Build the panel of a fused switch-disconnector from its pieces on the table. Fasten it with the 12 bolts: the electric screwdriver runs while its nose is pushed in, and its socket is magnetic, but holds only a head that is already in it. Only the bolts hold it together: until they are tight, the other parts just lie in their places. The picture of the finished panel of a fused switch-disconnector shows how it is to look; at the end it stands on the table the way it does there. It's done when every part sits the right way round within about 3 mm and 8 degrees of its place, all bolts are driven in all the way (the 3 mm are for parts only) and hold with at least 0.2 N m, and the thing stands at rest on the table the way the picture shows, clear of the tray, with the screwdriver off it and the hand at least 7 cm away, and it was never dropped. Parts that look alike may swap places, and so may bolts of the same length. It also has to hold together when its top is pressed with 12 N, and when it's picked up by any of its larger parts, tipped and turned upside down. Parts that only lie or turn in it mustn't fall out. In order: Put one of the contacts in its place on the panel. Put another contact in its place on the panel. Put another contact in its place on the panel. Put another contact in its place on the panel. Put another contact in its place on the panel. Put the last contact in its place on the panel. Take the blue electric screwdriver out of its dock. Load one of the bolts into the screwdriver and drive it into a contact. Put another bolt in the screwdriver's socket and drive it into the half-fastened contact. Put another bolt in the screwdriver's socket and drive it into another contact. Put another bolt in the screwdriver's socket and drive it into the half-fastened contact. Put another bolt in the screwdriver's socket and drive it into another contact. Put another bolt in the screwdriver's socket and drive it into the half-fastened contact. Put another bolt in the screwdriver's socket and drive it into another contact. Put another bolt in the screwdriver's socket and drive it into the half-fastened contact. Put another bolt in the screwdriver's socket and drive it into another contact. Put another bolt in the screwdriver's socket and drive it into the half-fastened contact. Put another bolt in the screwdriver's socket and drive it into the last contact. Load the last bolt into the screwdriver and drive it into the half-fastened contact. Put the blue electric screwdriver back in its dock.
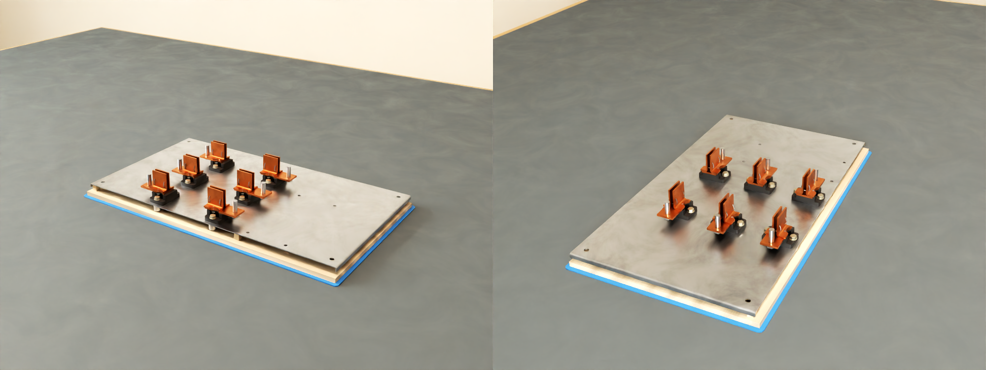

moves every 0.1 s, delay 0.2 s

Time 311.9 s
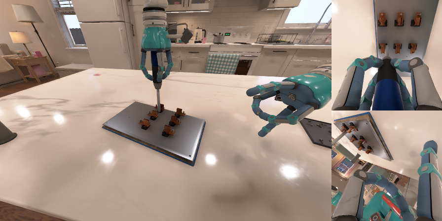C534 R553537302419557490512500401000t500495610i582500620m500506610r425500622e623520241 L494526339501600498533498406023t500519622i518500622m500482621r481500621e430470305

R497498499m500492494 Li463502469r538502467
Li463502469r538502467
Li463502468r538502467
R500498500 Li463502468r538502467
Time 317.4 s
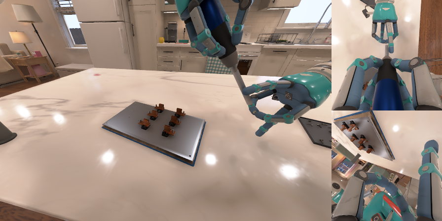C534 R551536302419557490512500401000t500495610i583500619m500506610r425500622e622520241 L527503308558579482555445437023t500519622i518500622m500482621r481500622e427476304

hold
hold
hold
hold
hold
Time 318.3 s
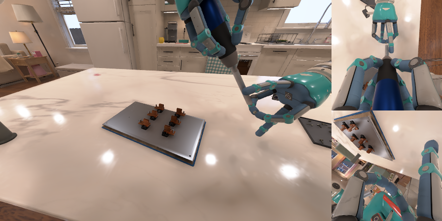C534 R551536302419557490512500401000t500495610i583500619m500506610r425500622e622520241 L527503308558579482555445437023t500519622i518500622m500482621r481500622e427476304

hold
Lt500472481
hold
hold
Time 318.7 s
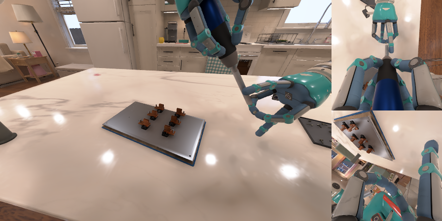C534 R551536302419557490512500401000t500495610i583500619m500506610r425500622e622520241 L527503308558579482555445437023t500519622i518500622m500482621r481500622e427476304

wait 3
Lr540500464
hold
hold
Rt500501500i503500498m500495495r498500499
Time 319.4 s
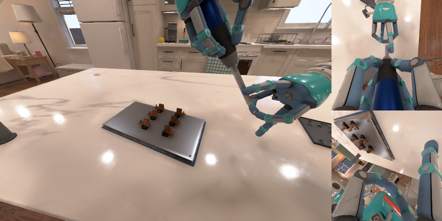C534 R551536302419557490512500401000t500495610i583500619m500506610r425500622e622520241 L527503308558579482555445437023t500519622i518500622m500482621r481500622e427476304

Ri505500497r495500498
Ri506500496r494500497
Rr494500497
hold
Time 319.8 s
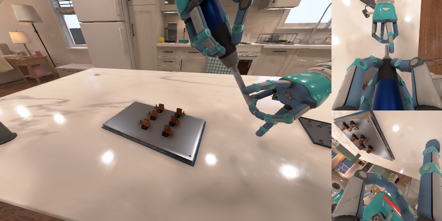C534 R551536302419557490512500401000t500495610i587500616m500506610r420500620e622520241 L527503308558579482555445437023t500519622i518500622m500482621r481500622e427476304

Rr497500498
Ri501500499 L503501499499498500500
Ri501500499 L506505499498496501500
L507506499497496501500m499538469
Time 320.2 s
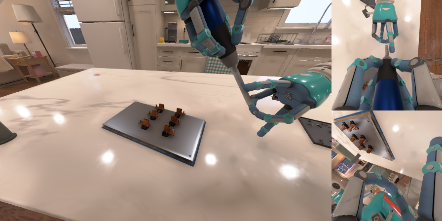C534 R551536302419557490512500401000t500495610i588500615m500506610r417500618e622520241 L527503308558579482556445438023t500519622i518500622m500482621r481500622e427476304

Rr499500500 L506505499497496501500m499538469
L504503499498496501500
L504501499498496501500
Rm500494495 L503500499497496501500m499538468
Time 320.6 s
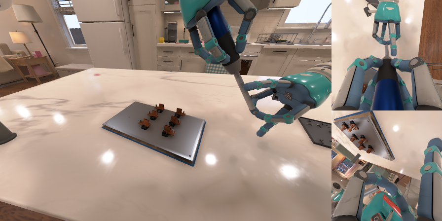C534 R551536302419557490512500401000t500495610i586500617m500506610r415500617e622520241 L530506308558580483561444444023t500519622i518500622m500482621r481500622e429477304

L502500499497496500500
hold
L501499498
L501499498m499538469
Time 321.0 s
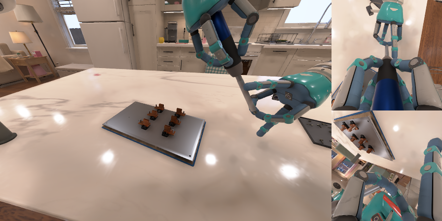C534 R551536302419557490512500401000t500495610i586500617m500506610r415500617e622520241 L531507308559579483563442449023t500519622i518500622m500482621r481500622e430478304

Lm499538469
Lm499538469
L500498498m499538469
L500498497
Lm499538468
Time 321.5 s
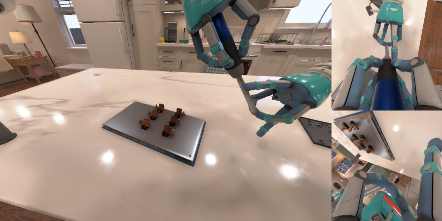C534 R551536302419557490512500401000t500495610i586500617m500506610r415500617e622520241 L531508308559579483563442449023t500519622i518500622m500482621r481500622e430478304

R500497499 L500498498
hold
hold
L500498499
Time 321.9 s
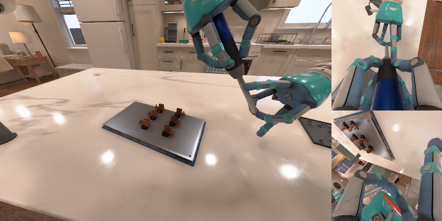C534 R552536302419557490512500401000t500495610i586500617m500506610r415500617e623520241 L531508307559579483563442449023t500519622i518500622m500482621r481500622e430478304

L500498499502502500500r540500463
L500499499503504500500
L501499499499499501500
L501499500494492502500
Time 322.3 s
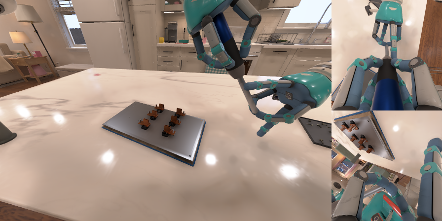C534 R552536302419557490512500401000t500495610i586500617m500506610r415500617e623520241 L531508307559579483562442447023t500519622i518500622m500482621r481500622e430478304

L500498500498497501500
Rt500501500 L500498499506508498500
L500498499511514497500
L500498499511515497500
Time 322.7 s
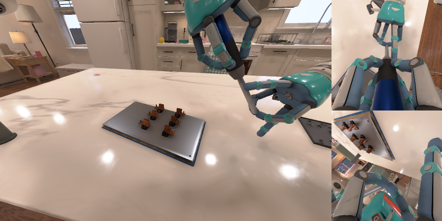C534 R552536302419557490512500401000t500495610i587500616m500506610r415500617e623520241 L532508307558579482564442449023t500519622i518500622m500482621r481500622e431478304

L501498499511515497500m499538469
Rt500502499m500493494 L501498499511514497500m499538469
Ri501500499r501500501 L500498499507509498500
Rt500503498m500492493r502500501 Lm499538469
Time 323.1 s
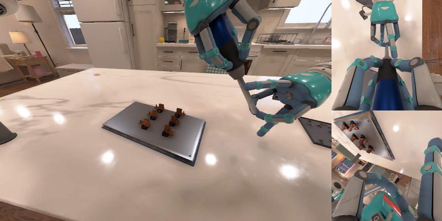C534 R552536302419557490512500401000t500495611i587500616m500506610r415500617e623520241 L532508308558579482547449428023t500519622i518500622m500482621r481500622e431479304

Rt500504498i499500500m500491493 Lm499538469
Lm499538469
Ri501500499r503500502 Lm499538469
Rt500503498r504500502 Lm499538469
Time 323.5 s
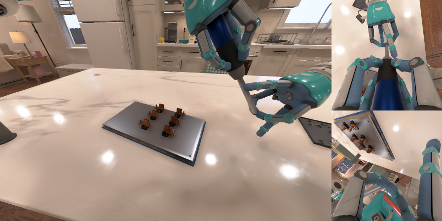C534 R552536302419557490512500401000t500495611i583500619m500505610r418500619e623520241 L532508308558579482543451424023t500519622i518500622m500482621r481500622e431479304

Rt500501499i504500497m500494495r502500501 Lm499538469
Ri506500496r499500499 Lm499538469
Rt500502499i507500495r497500498 Lm499538469
Ri507500495r497500498 Lm499538469
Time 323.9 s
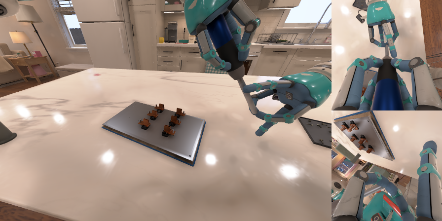C534 R552536302419557490512500401000t500495611i581500620m500505610r421500620e623520241 L532508308558579482543451424023t500519622i518500622m500482621r481500622e431479304

Rr497500498 Lm499538469
Lm499538469
Lm499538469
Ri505500497 Lm499538469
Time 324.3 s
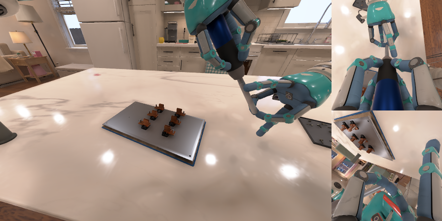C534 R552536302419557490512500401000t500495611i585500618m500505610r416500618e623520241 L532508308558579482543451424023t500519622i518500622m500482621r481500622e431479304

Lm499538469
Lt500472482m499538469
Lm499538469
Lm499538469
Ri499500500 Lm499538469
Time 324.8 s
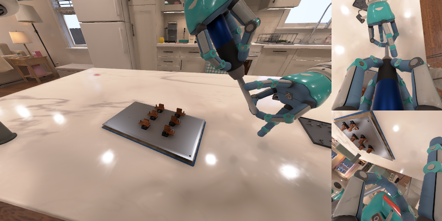C534 R552536302419557490512500401000t500495611i589500615m500505610r416500617e623520241 L532508308558579482543451424023t500519622i518500622m500482621r481500622e431479304

R499499499i499500500m500496497 Lm499538469
Rt500501500i501500500m500499499 Lm499538469
Rt500499500i501500500m500501500 Lm499538468r540500462
R500498499t500497500m500502500 Lm499538468
Rt500496500m500503500 Lm499538468
Rt500495500m500504500 Lm499538469
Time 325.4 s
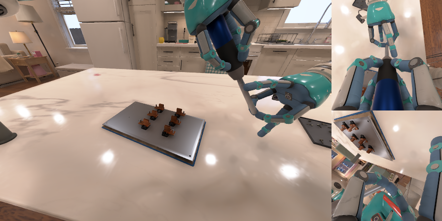C534 R551536302419557490512500401000t500495611i590500614m500506611r416500617e622520241 L532508308558579482543452424023t500519622i518500622m500482621r481500622e431479304

Rt500493500i503500497m500506500r494500496 Lm499538469
Rt500495500i504500497r492500494 Lm499538469
Ri506500495m500503501r491500494 Lm499538469
Ri506500495m500502501r494500495 Lm499538469
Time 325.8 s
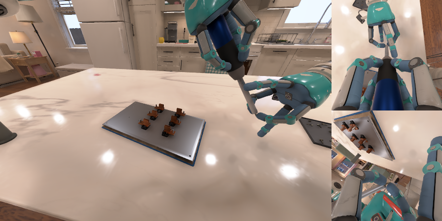C534 R551536302419557490512500401011t500487611i590500614m500512610r412500615e622520241 L532508308558579482543451424023t500519622i518500622m500482621r481500622e431479304

Ri503500497r495500496 Lm499538469
Ri503500498 Lm499538469
Lm499538469
R503496499 Lm499538469
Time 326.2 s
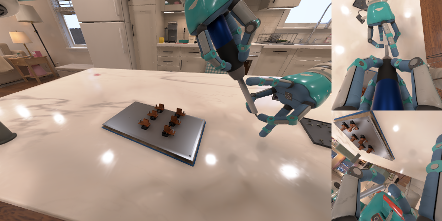C534 R551536302419557490512500401014t500486611i594500610m500513611r406500610e622520241 L532508308558579482543451424023t500519622i518500622m500482621r481500622e431479304

R507493498m500499500 L499496500m499538469
R513490497t500502499m500496498r501500501 L496493501m499538469
R520488497t500504498i498500502m500493496r504500504 L493489503m499538469
R527489498t500501500i502500498m500500501r499500500 L490486508501501500500m499538469
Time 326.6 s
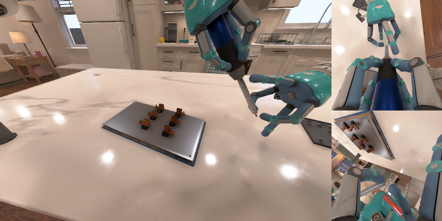C534 R554535302419557490512500401013t500486611i595500610m500513611r404500609e624519241 L532508308558579482543451424023t500519622i518500622m500482621r481500622e431479304

R531493499t500499501 L487485515501501502500m499538469
R534499499496503498500m500504502 L481489524503502506500m499538469
R535503500490508495500r498500498 L476495531505504509500m499538469
R529505501481515491500m500501500 L471501533508507514500m499538469
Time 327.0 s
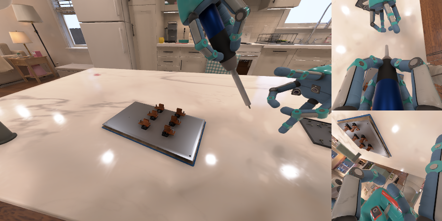C534 R566532301419557490512500401010t500488610i594500610m500511611r405500610e629515237 L527503313556581483543453423023t500519622i518500622m500482621r481500622e428475305

R523503501475522487500 L468505533510508518500m499538469
R519502500472526485500 L468507531510509519500m499538469
R516501500471529485500 L468508530509509519500m499538469
R515501500471532484500e511478501 L469509529508509520500m499538469
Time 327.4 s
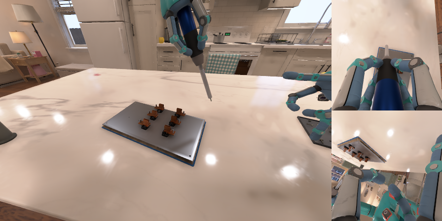C534 R579535302427568492478466409012t500487611i594500610m500513611r405500610e634508236 L512506330532594490542476413023t500519622i518500622m500482621r481500622e430467305

R516501500471534484500 L470510527507509519500m499538469
R516502500472537484500 L476512521506507515500m499538469
R516502500474538484500 L483513515504505510500m499538469
R516502500476539485500 L491512507502502506500m499538469
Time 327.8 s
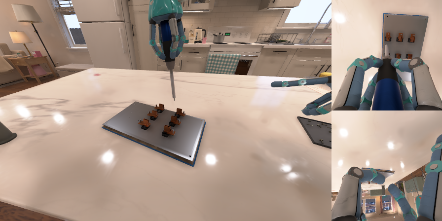C534 R585537302439579493436446445012t500487611i594500610m500513611r405500610e638500236 L500511341508600496535494407023t500519622i518500622m500482621r481500622e435463305

R516501500478540485500 L497511502m499538469
R515501500480540485500 L500507499m499538469
R515502499483540486500 L500503499m499538469
R515502500485541486500 L500500499m499538469
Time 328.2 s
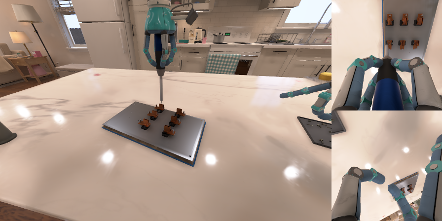C534 R593539303455589495411455510012t500487611i594500610m500513611r405500610e640494237 L496517344500600499533499406023t500519622i518500622m500482621r481500622e436465305

R516502500486543486500 Lm499538469
R516502500488545486500 Lm499538469
R516502500490546487500 Lm499538469
R515502499492545487500 Lm499538469
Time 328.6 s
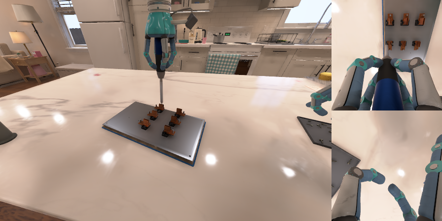C534 R600541303472596497430481569012t500487611i594500610m500513611r405500610e641490237 L496518344501600499533499406023t500519622i518500622m500482621r481500622e436466305

R515502499494543488500 Lm499538469
R517503500496541489500 L500498499m499538469
R520504500498539489500 Lm499538469
R525507501499530492500 Lm499538469
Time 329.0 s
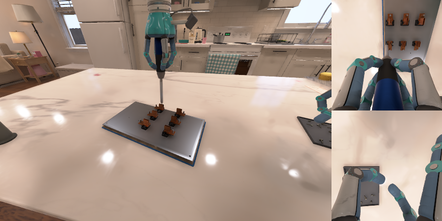C534 R608542303489599500486499599012t500487611i594500610m500513611r405500610e642489237 L496518344501600499533499406023t500519622i518500622m500482621r481500622e436466305

R529510501500519495500 Lm499538469
R528512500500509497500 Lm499538469
R522513500 Lm499538469
R513511500 Lm499538469
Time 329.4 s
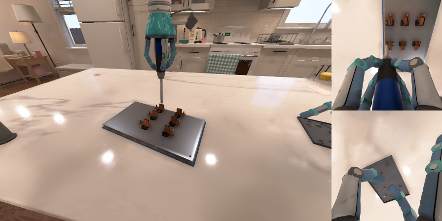C534 R619546303500600500524500597012t500487611i594500610m500513611r405500610e642489235 L496519344501600499533499406023t500519622i518500622m500482621r481500622e436466305

R505508499 Lm499538469
R501503499 Lm499538469
R500500499 Lm499538469
Lm499538469
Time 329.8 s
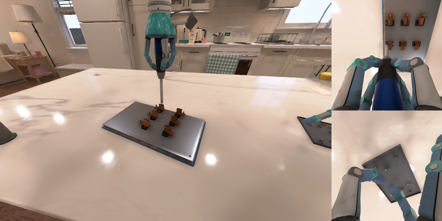C534 R624551303500600500525500597012t500487611i594500610m500513611r405500610e642490234 L496519344501600499533499406023t500519622i518500622m500482621r481500622e436466305

Lm499538469
Lm499538469
Lm499538469
Lm499538469
Lm499538469
Lm499538469
Lm499538469
Lm499538469
Lm499538469r540500461
Lm499538469
Lm499538469
Lm499538470
Lm499538470
Lm499538469
Lm499538469
Lm499538469
